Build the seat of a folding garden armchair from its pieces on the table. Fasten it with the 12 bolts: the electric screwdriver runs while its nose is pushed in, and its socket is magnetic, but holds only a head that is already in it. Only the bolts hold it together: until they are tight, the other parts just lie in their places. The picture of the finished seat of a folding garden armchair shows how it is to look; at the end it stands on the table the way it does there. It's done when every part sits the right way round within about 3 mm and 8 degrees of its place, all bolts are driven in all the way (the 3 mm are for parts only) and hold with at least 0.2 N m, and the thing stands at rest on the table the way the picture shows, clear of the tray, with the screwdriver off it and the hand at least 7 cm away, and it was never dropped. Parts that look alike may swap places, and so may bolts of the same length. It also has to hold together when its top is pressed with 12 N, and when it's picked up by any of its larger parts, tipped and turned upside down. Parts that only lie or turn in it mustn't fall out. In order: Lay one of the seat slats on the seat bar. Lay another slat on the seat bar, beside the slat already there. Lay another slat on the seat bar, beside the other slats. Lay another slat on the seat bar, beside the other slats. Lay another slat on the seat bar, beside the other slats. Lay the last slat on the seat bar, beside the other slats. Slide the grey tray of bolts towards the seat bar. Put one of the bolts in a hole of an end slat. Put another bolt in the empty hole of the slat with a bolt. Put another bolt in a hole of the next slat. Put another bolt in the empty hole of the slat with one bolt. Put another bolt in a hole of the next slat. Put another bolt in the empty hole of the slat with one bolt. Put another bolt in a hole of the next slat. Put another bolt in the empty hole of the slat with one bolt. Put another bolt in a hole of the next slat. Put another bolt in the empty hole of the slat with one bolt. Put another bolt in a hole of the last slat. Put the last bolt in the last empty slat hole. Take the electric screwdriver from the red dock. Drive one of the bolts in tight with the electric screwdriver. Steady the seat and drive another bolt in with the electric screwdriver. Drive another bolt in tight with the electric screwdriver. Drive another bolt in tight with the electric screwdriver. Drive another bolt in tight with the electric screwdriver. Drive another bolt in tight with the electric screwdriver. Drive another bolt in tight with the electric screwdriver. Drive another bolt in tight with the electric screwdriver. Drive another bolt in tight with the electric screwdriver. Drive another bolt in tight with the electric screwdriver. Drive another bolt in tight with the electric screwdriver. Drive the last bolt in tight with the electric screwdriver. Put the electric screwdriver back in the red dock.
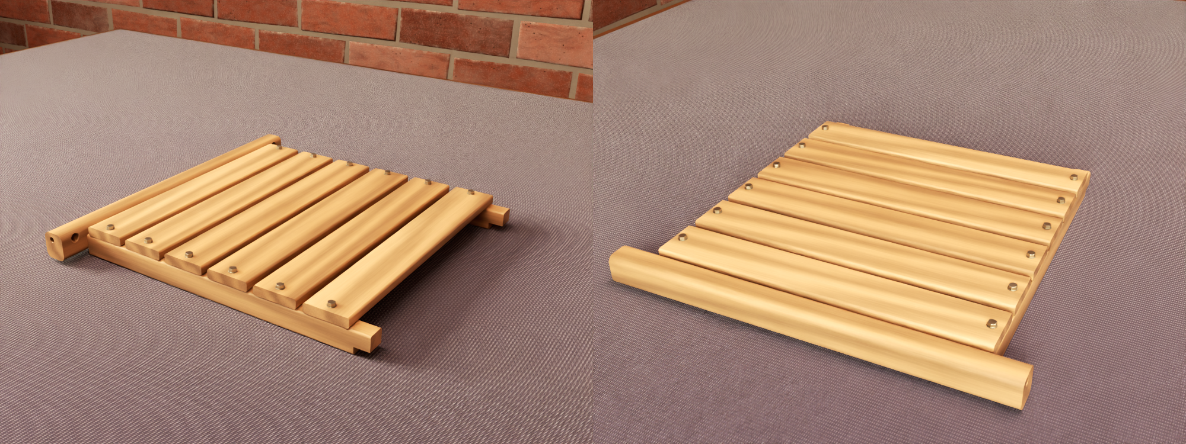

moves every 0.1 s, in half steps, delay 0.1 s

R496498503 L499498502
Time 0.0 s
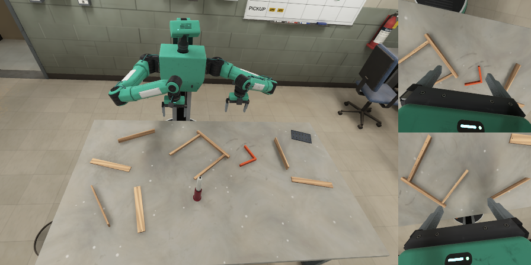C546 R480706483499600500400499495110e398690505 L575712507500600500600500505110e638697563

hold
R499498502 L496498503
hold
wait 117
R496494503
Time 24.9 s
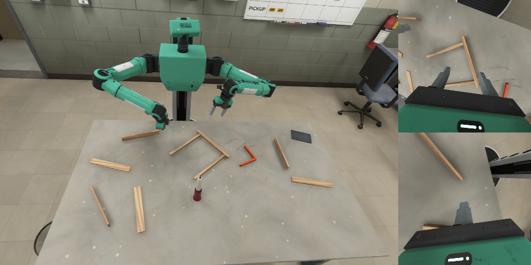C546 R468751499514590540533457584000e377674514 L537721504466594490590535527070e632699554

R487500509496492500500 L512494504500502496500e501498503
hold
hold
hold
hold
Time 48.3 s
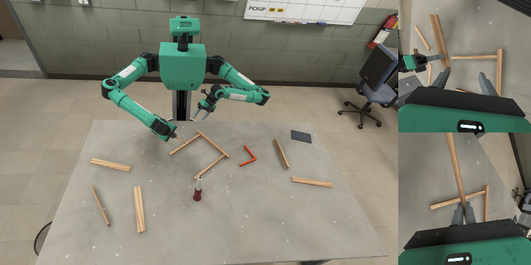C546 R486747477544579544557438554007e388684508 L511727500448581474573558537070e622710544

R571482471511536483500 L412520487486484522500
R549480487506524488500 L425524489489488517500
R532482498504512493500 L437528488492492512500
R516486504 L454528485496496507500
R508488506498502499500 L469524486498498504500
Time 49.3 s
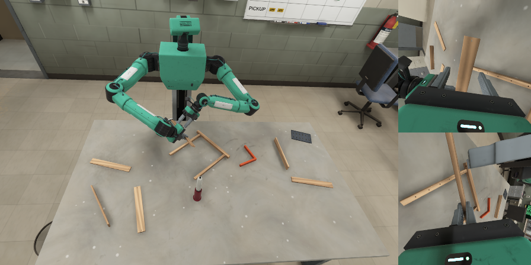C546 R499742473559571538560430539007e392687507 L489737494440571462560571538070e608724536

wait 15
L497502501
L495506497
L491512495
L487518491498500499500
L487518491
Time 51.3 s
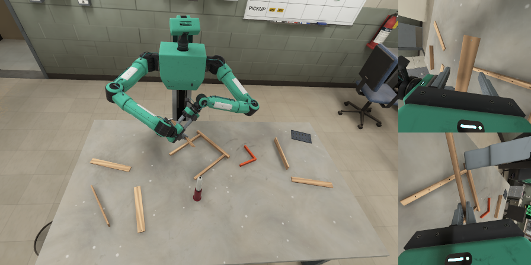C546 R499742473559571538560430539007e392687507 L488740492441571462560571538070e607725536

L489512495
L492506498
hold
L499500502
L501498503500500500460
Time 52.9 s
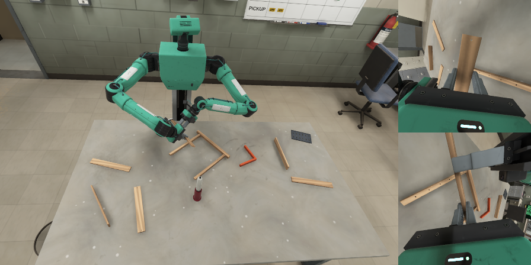C546 R499742473559571538560430539007e392687507 L486742491441571462560571538037e605727535

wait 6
R501498503500500500522
hold
hold
R499498502
R497496501
R494490499
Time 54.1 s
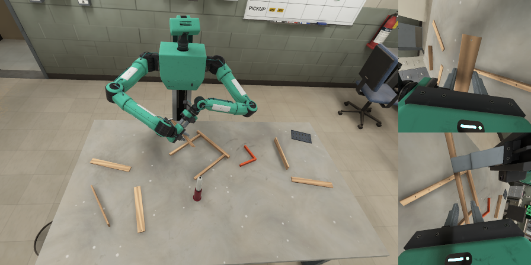C546 R499742473559571538560430539029e392686506 L486742491441571462560571538037e605727535

R487482495
R479474489
R471466485 L504500502501498498500
R465462485 L513506500504498493500
R454462485498498504500 L529514501507496486500e509480496
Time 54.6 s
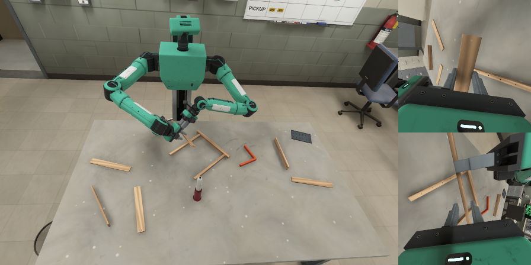C546 R491734469559572538560430539029e389683508 L488743491444573462562568540037e605726535

R439468492496496507500 L547522499514494478500
R424472499495494511500e465470516 L566530498520492470500
R411480507491492513500 L578538497526490466500
R402484511487490516500 L587542497528490463500
R397492517488490519500 L594544501529490461500
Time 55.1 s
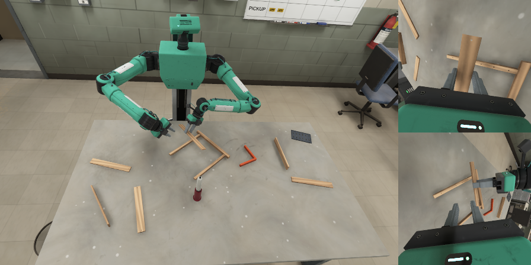C546 R471728469549579536564439547029e377676513 L505752490467591475572541555037e609718535

R396490515486490518500 L593540502531490462500
R397490513486488518500e452474536 L588538504530490464500
R395490512486488518500 L575538502524492470500
R397488513486490518500 L557538502519494476500
R396488515486490518500 L537538503513496484500
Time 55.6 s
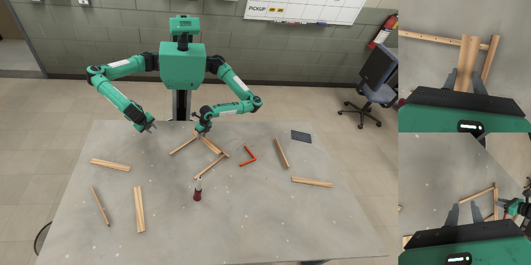C546 R440726473531591528568459561029e362670525 L528764490499600498574502567037e611715535

R395490512486488515500e456484543 L517538502506498492500
R396490510486488515500 L504532500e496508498
R399488509485490517500 L500520500
R399488509485490517500 L501510503
R397486508486490515500
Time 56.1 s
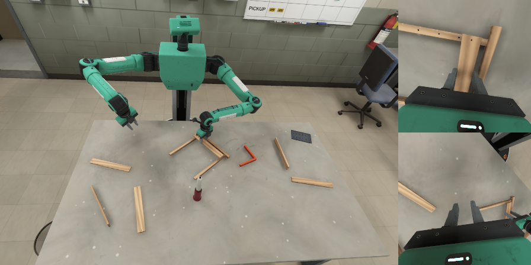C546 R412723475515597517565478572029e349667538 L529771490501600500574500568037e610717535

R399486509484490514500e461498550
R402488508484490514500 L500498500
R406488508484490514500
R413486507486490513500
R431486508488492510500
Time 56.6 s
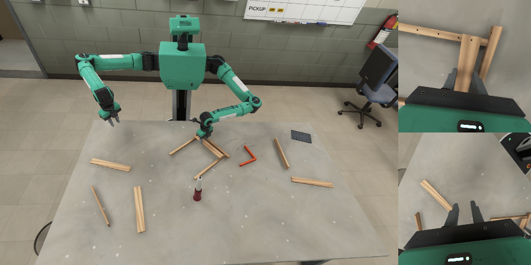C546 R387720476502600503560496580029e338669553 L529771490500600500574500568037e610717535

R454490506492496507500
R475492505495498504500
hold
hold
hold
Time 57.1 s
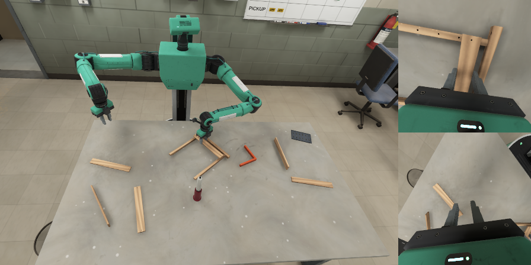C546 R382719477500600501559500581029e335670557 L529771490500600500574500568037e610717535

R501498503
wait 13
L503502504500498500500
L503506504
L503508504
L504508502
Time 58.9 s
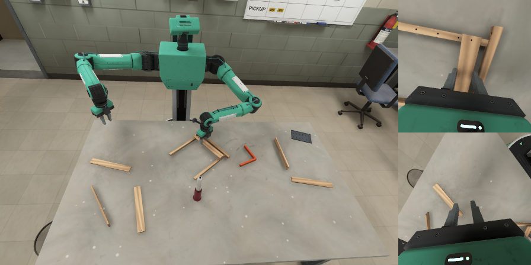C546 R382719477500600501559499581029e335670557 L529772491500600500573500568037e610717535

L504510502
L503510504
L503508504
L501508503
L502498501
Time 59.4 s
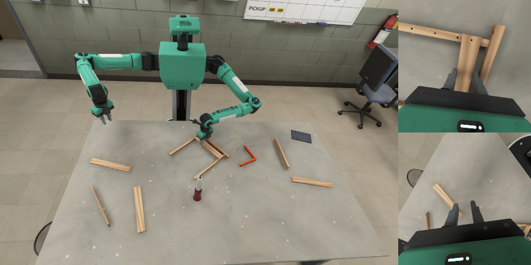C546 R382719477500600501559500581029e335670557 L529774491501600500573500568037e610718536

hold
hold
L501498503
hold
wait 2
L502498501500500500514
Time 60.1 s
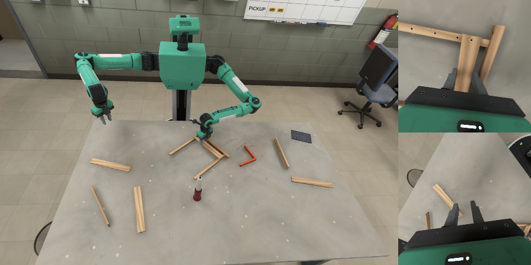C546 R382719477500600501559499581029e335670557 L529774491500600500573500568037e611719536

L502498501500500500511
hold
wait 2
L501494503
L501488503
L502478501
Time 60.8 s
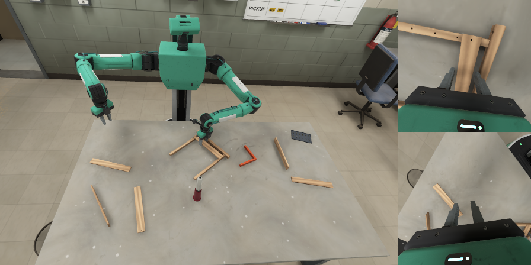C546 R382719477500600501559499581029e335670557 L529773491501600500573499568048e611718536

L502474501
L503472499500508500500
L502472496500518500500
L503478490499534502500
L502488487499548502500
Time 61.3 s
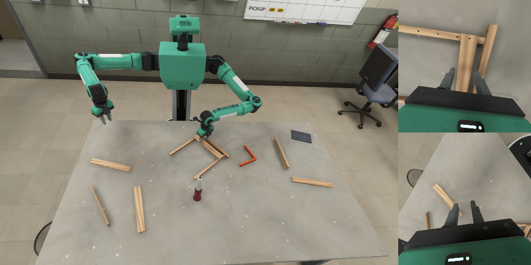C546 R382719477500600501559499581029e335670557 L529766489500600500582500557048e611715535

L502496483500558500500
L501498480500566500522
L503498481500568500500e493482487
L503500481500568500500
L503498481500570500500
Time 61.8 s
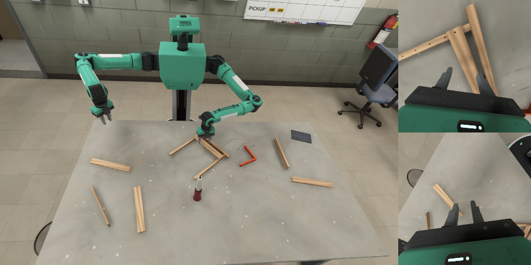C546 R382719477500600501559499581029e335670557 L530766484500600500600500507070e610711532

L505498480500570500500
L505498480497570501500
L504500479497568501500
L503500481500560500500
L503500486500550500500e491488491
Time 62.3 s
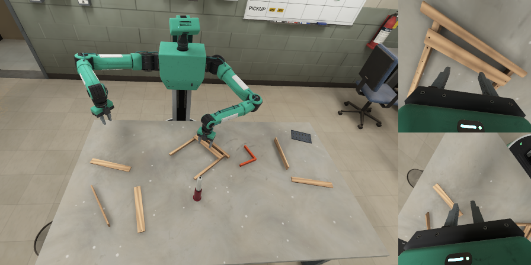C546 R382719477500600501559500581029e335670557 L531766478500600500581500442070e608709530

L502500492500536500500
L502498496500522500500
L503498499500510500500
hold
hold
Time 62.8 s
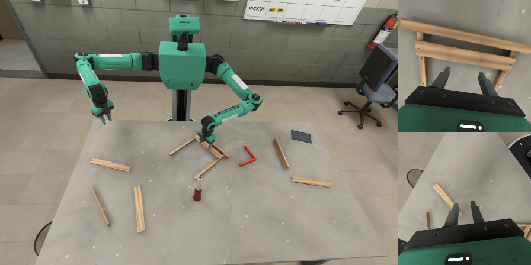C546 R382719477500600501559499581029e335670557 L531766476500600500569500427070e607708530

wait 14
L501500503500500500536
L501508503
L501518503497502501500
L498526504
L500528504
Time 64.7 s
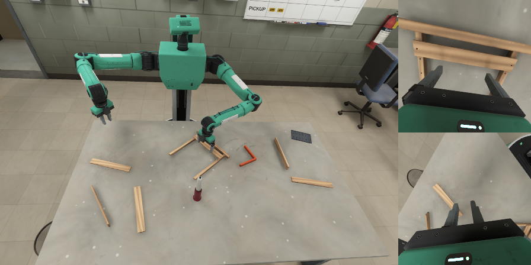C546 R382719477500600501559499581029e335670557 L531769477500600499568500427106e607710530

L501524503
L503518504
L504512505
L508506506
L509500509
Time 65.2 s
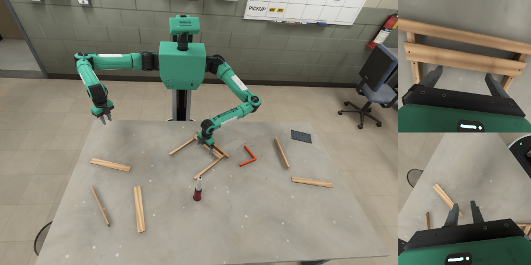C546 R382719477500600501559499581029e335670557 L531775477500600499568500427106e608712531

L511498510
L511498510
L512498508
L510498507
L505498507
